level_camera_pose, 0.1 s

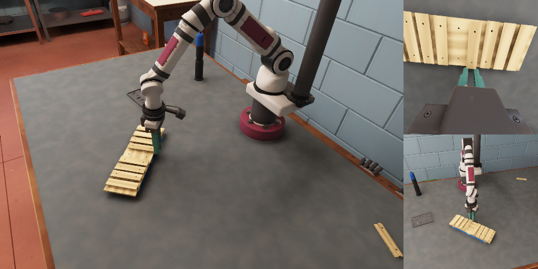R -122 646 666, 0 100 0, 17 0 98, 12. Camera 685, 3 66 75, 100 -4 0
R469662417500600500517500598012

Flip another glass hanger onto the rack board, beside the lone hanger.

hold
